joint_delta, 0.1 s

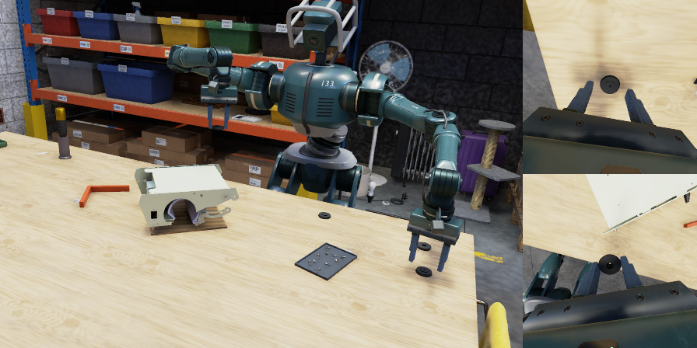R joints 115 49 -97 110 -71 96 30, 410 -201 243, 0 0 -100, 51 -86 0, 38. L joints 87 48 -103 46 -80 77 -13, 564 478 35, 0 -1 -100, -17 -98 1, 58. Torso joints 307. Base. Camera 1584 458 579, -86 -37 -35, -41 91 6

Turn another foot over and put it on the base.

R500500500500500500500462 L496499500497500497499500 B500500500
